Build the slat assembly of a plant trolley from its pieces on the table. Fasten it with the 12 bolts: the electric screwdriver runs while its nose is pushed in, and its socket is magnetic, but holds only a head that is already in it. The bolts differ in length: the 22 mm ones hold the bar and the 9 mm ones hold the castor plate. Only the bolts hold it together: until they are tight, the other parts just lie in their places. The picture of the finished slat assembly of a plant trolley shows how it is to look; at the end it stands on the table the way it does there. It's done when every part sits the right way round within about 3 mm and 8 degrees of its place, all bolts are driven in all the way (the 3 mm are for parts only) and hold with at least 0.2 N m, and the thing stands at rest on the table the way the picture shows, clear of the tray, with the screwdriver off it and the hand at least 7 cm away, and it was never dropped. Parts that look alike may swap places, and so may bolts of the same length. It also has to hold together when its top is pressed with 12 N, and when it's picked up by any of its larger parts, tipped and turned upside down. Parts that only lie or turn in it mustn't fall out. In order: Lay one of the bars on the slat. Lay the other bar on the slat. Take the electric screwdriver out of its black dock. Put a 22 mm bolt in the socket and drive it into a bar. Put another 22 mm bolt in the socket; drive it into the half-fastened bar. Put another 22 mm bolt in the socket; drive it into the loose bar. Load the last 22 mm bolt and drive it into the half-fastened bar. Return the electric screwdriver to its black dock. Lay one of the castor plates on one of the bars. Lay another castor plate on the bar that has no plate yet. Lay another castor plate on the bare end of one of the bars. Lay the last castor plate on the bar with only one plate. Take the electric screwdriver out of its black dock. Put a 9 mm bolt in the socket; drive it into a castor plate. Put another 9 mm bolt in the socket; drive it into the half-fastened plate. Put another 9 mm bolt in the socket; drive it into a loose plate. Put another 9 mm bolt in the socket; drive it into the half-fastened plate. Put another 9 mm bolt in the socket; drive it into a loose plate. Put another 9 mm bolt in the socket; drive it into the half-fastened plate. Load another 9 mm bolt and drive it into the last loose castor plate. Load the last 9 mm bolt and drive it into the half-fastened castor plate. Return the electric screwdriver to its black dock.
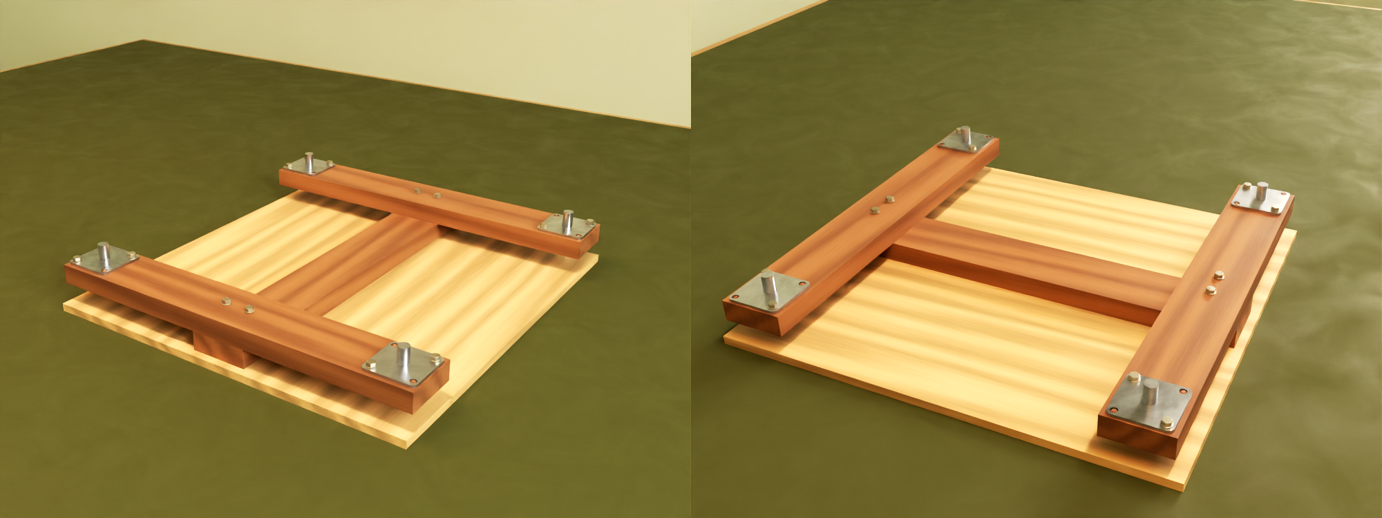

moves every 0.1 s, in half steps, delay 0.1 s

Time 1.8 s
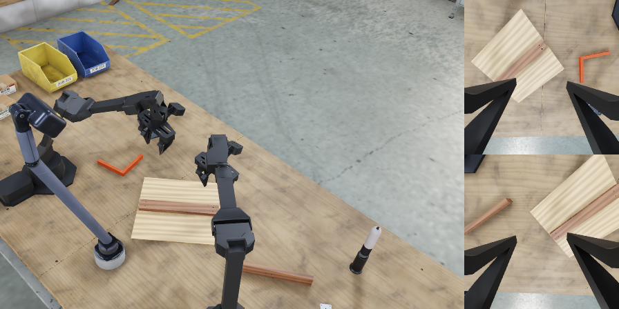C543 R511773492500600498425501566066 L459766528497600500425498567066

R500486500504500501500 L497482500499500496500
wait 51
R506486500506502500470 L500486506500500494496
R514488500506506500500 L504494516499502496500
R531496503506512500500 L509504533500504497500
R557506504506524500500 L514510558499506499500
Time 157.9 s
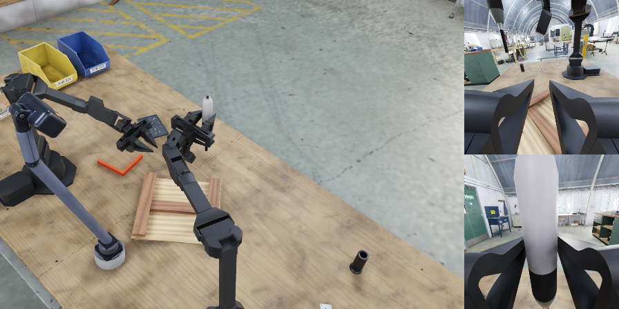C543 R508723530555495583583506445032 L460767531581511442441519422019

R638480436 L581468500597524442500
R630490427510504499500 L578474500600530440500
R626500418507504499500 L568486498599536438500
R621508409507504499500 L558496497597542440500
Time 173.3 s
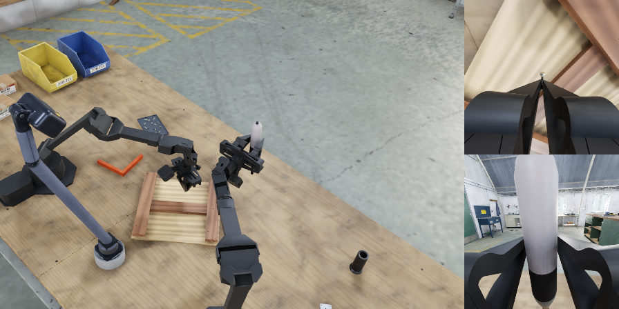C543 R540729518558493581581505442032 L484820527499599483569488428002

R369416554513496502500 L422436411443416536500
R363426546511494503500 L421440418441410548500
R358436534508494503500 L423440432441408560500
R355444523507494504500 L429436443442408570500
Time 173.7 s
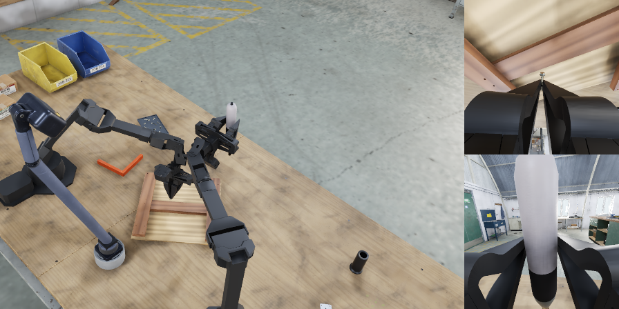C543 R521723527556491582583506444032 L472817514490589456594494467002

R354452510506494506500 L439428454445410575500
R353458500504492507500 L446422458445414581500
R354464490500492508500 L454414464446420585500
R359468483500492508500 L461410468445422589500
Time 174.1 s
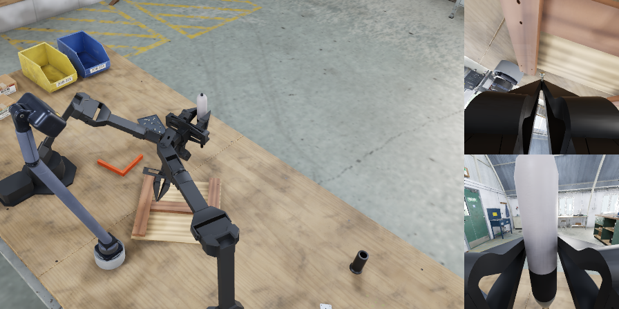C543 R497721530553494584585506447032 L461811506484565426592536513002

R370472475498492510500 L471406475445426592500
R386474471500492508500 L479402484443430594500
R414476472501494507500 L487400496440434594500
R444476473503496506500 L494398506437438594500
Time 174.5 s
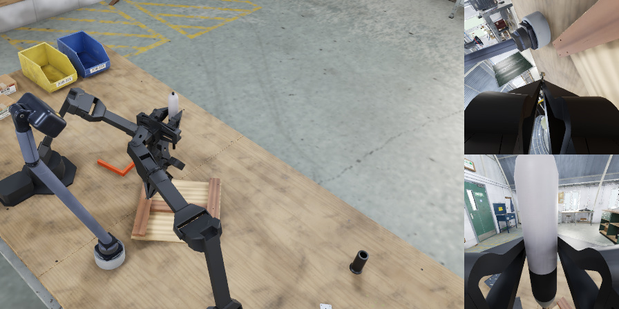C543 R474723528549500587587506451032 L456800502494529405540588525002

R479466476506498506500 L502400520435442596500
R506452475510500507500 L508404534432446596500
R517446478 L512408550426450593500
L516414563423452590500
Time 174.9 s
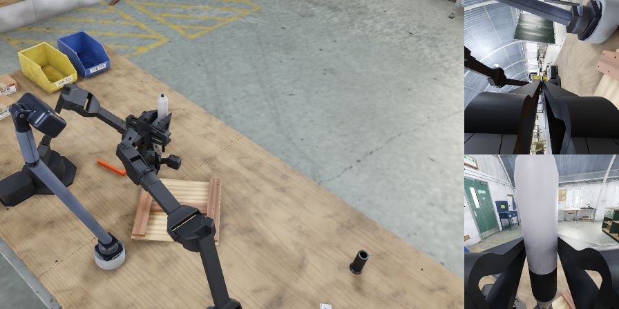C543 R470724527548502588588506452032 L456790505514501401486599499002

R519450482 L519420568420454590500
R517456486510502504500 L518428571418456590500
R517458486 L516438568415458588500
L512452564415460585500
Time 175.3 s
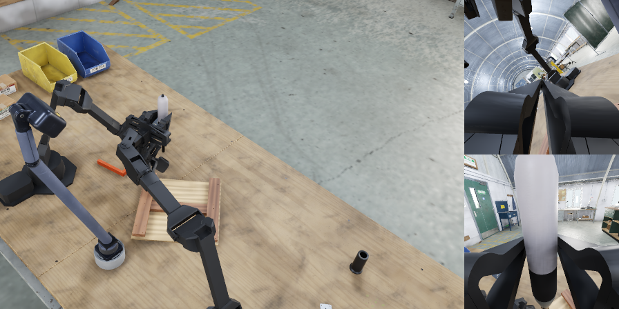C543 R470724527548502588587507452032 L459781515545476414443566452002

L510462557421464573500
L510470545430470562500
L516466529444478543500
L525460512458484526500
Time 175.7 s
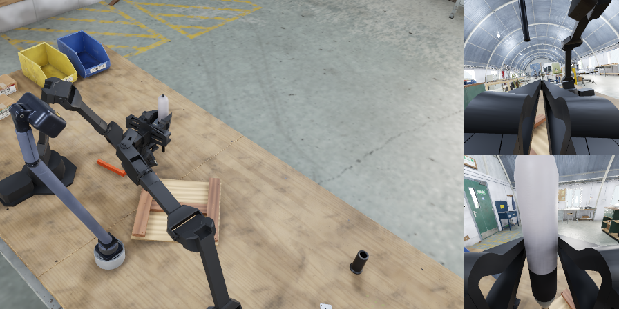C543 R470724527548502588587507452032 L462778524574471440438506422002

L530452496476490512500
L527450485486496503500
L523444483
L516444488
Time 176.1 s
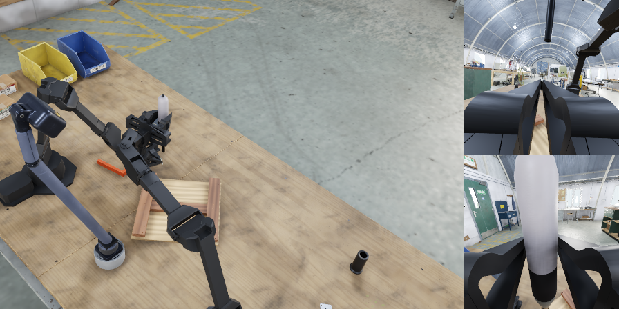C543 R470724527548502588587507452032 L467776523579471446442492419002

L510448490
L506452494
hold
L499460496
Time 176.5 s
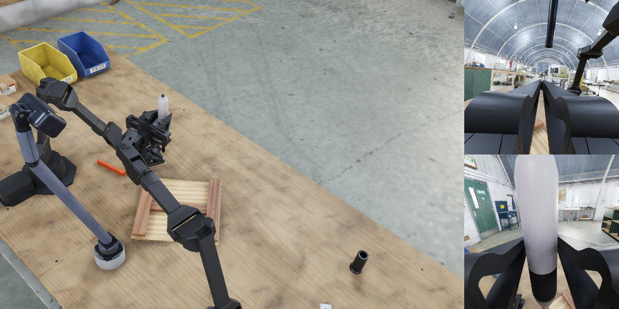C543 R470724527548502588587507452032 L468774522579471446442492419002

hold
hold
hold
hold
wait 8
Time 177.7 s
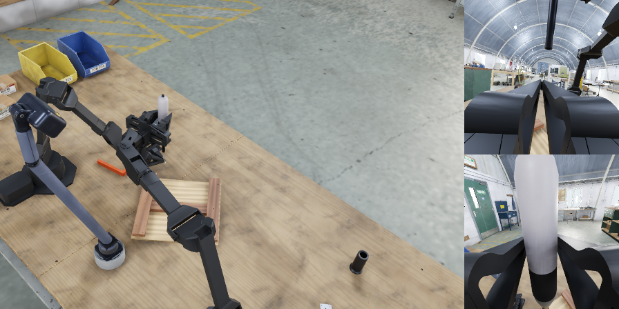C543 R470724527548502588587507452032 L468773522579471446442492419002

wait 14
R516456488 L499462496
R516454488 L499458496
R516452488 L499448493500502492500
L496438490
L493434490
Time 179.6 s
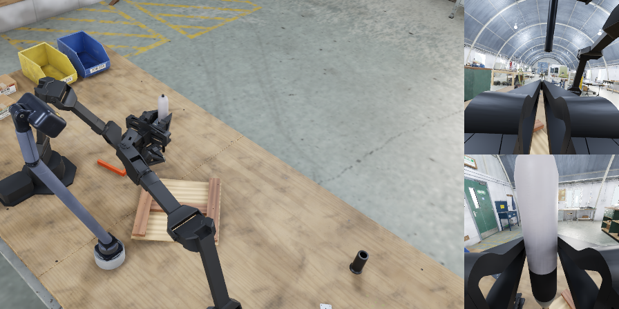C543 R470724526548502588587507452032 L468771522579472446442492419002

L493434490500504489500
R516456488 L493438493
R516458488508500503500 L493440496
R516460488 L494444497
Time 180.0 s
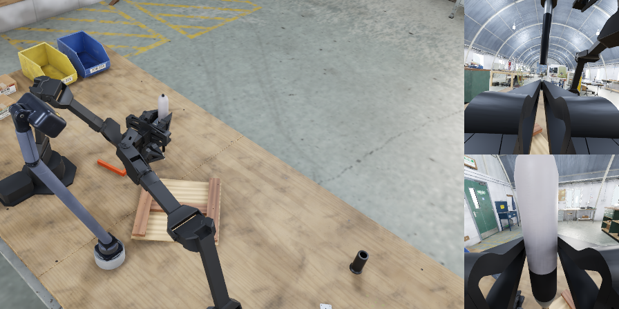C543 R470723526548502588587507452032 L468767521578471445441493420002

R516464490 L494450497499500490500
R514464492506500503500 L496454499497500489500
hold
L497462497
L500470497497500491500
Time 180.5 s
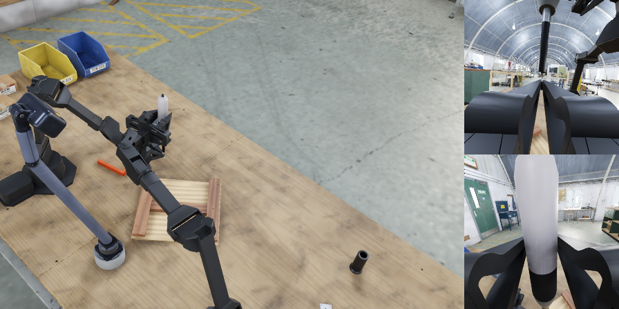C543 R470724527548502588588506452032 L468766521578472445441493420002

L503474497
L506474497
hold
L506474497500500492500
R517462492508502503500 L506474494
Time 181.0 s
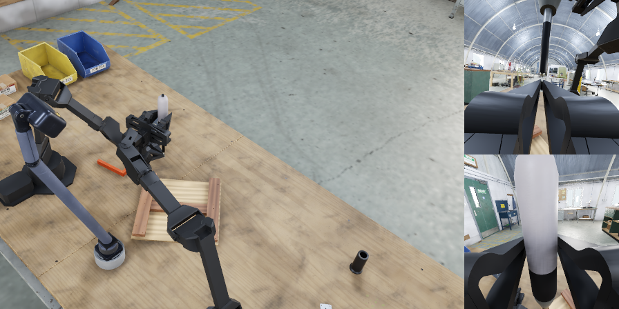C543 R470724527548502588588506452032 L468766521578471445441492420002

L506472494
hold
L504474496
hold
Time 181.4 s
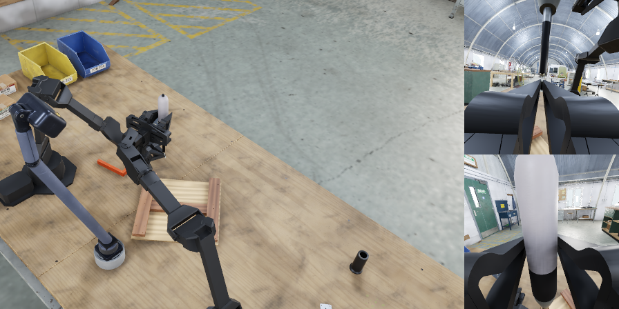C543 R470724527548502588587506452032 L469765521579471445441493419002

hold
R513462490
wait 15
L501472496
R514462492 L500466497500500494500
R514464492 L499458501504500496500
R514464492506500503500 L496454501510500504500
L491452503515500510500
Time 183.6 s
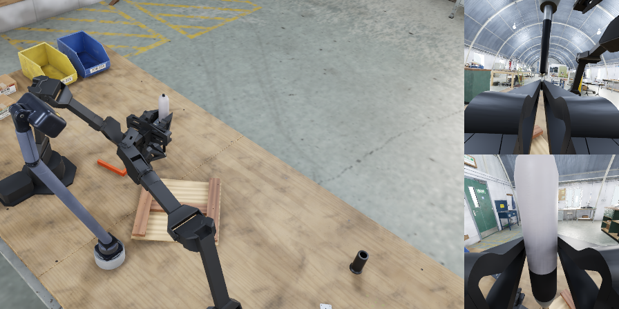C543 R470724527548502588587506452032 L469766521579473445441493419002

R513466490 L493452507521500513500
L491450508522500515500
R519464490 L493448510524500513500
R523462489508500506500 L494450508524500513500
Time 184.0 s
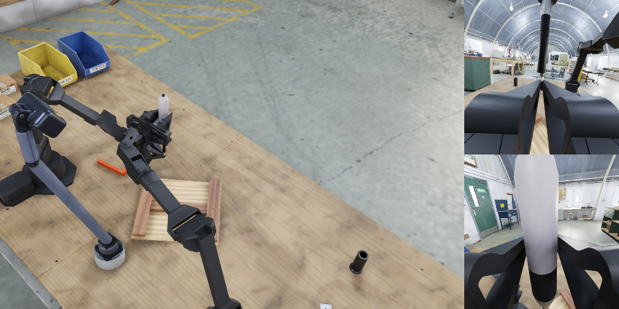C543 R470724527548503588588506452032 L468766521581492442441492419002

R523462489508496506500 L497454508521504507500
R520462489508490506500 L500460508514510503500
R517458489508484506500 L501460507510516496500
R514458489508480506500 L501458504504520493500
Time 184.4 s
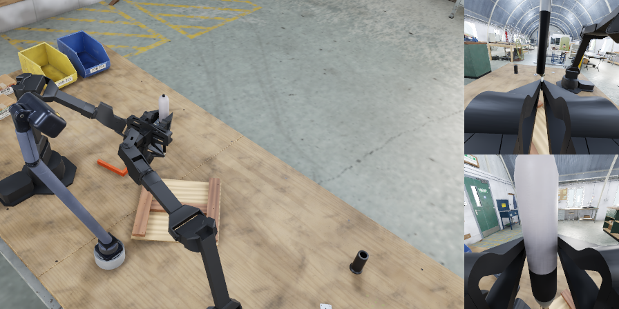C543 R470724527546503589589506454032 L468766521580506440440494420002

R514460489507478504500 L504460504502522490500
R514464489507478504500 L506464503499524490500
R514464489507476504500 L504466504499524490500
R513464490507476504500 L504466504499524490500
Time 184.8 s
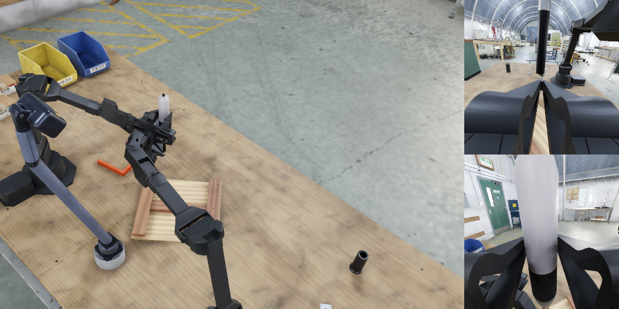C543 R469724527535502594593506465032 L467766521572508431431496428002

R513464490507476504500 L504466504499524490500
R512464489507478504500 L504466504500524492500
R512464489507478504500 L503466503499524493500
R510466487507476504500 L501466504499524493500
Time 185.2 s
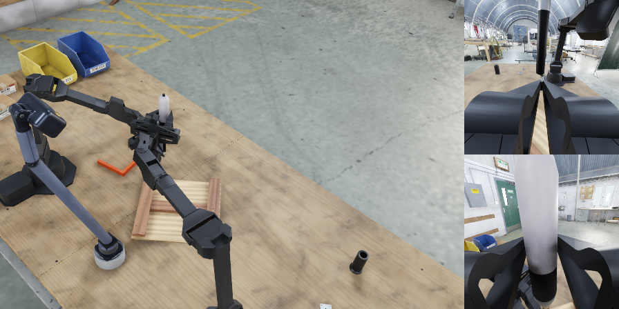C543 R469723528520502598598506480032 L468766521560508421421496439002

R510466487506476503500 L501468504497524491500
R510466487506476503500 L503468506499524490500
R509466489506476503500 L504468504499524490500
R510464487507476502500 L503468506497522491500
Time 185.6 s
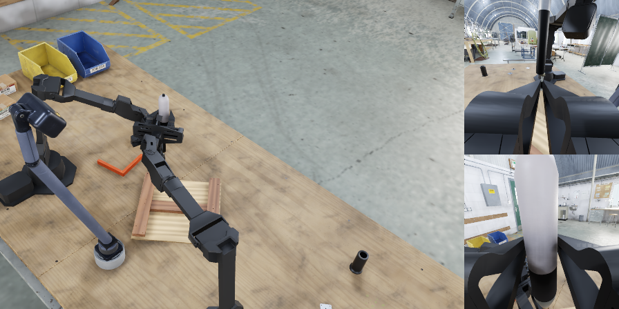C543 R468723528507502600600507493032 L467766521549508413413496451002

R510466487507480502500 L501468504497518491500
R512466486507486502500 L501468504499514493500
hold
hold
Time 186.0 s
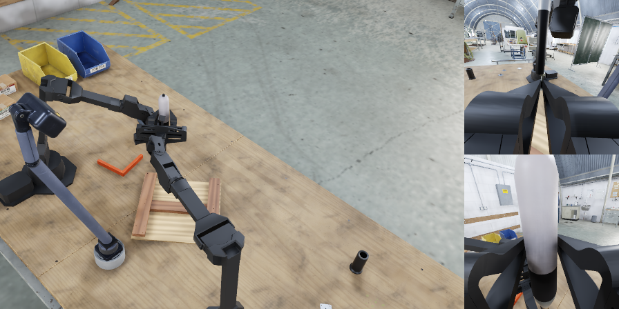C543 R467723528497501600600507503032 L467766521540508409409497459002

hold
L503468506497500491500
hold
hold
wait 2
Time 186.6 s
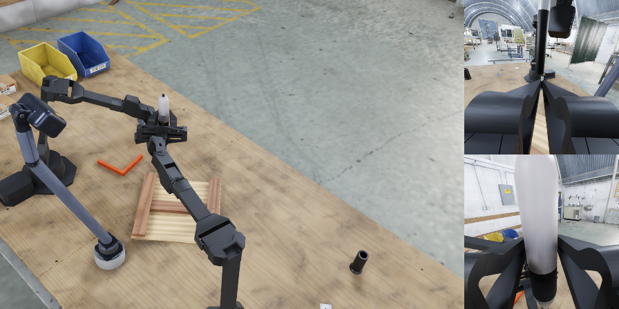C543 R467723528495501600600506505032 L467766521538509408408496462002

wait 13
L501474504497498494500
R516464488 L499478501
R517462486 L499484499
R516462488 L497488497496496493500
R509460492508502503500 L496486496492490489500
R503460494510506504500 L494486494488482484500
R504458493510512504500 L494484497482472481500
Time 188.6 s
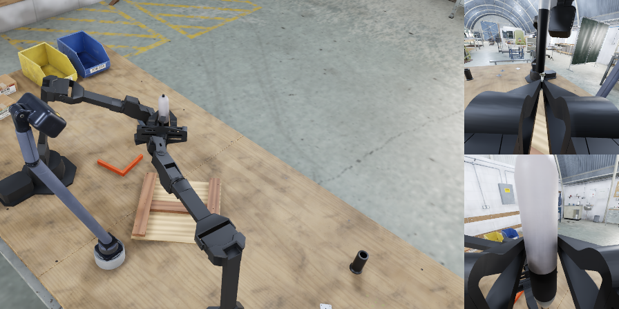C543 R467724528495502600600506504032 L467767521540507409409497460002

R504456493510522504500 L494484497475464480500
R506454489510532504500 L496488501471456478500
R510454490510542504500 L497494506468452478500
R513458488508550503500 L498502507468450481500
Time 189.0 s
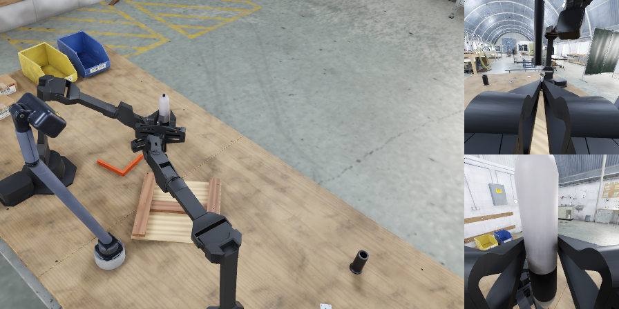C543 R468724528509502600599506491032 L468769521558491419419499442002

R514460486508554503500 L500508508469452485500
R513462482508550503500 L500506508475458488500
R513462479508544503500 L500504506479466490500
R513464479508532503500 L500502500487478493500
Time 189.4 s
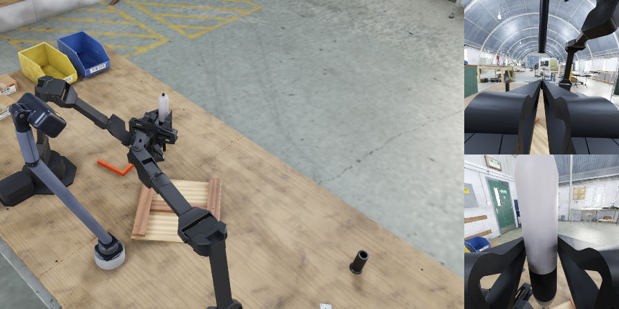C543 R469724528533502594594506466032 L468772522574477437434496425002

R512464480508524503500 L501498496492486494500
hold
R509460486 L500490497
hold
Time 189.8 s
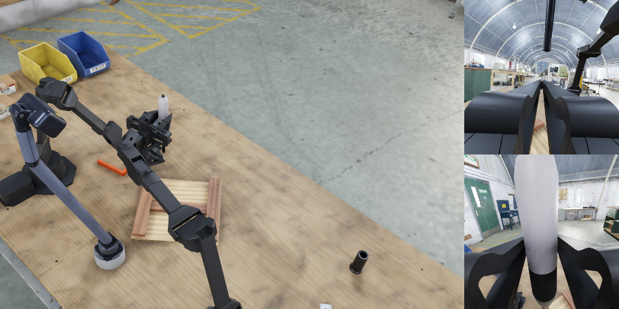C543 R470725527547502588588506452032 L468773522579472446442493419002

hold
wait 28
R510458487 L500484497499500496500
R514454486508500503500 L501474496497500491500
R517452486 L502464493496502487500
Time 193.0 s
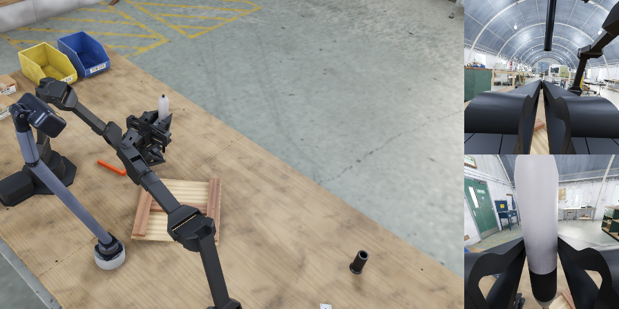C543 R470725527548502588587507452032 L468773522580472446442493419002

R519452485510500504500 L500454492492502483500
L497446491492502480500
R519452485 L493440493492502483500
R519452485 L493442496493502484500
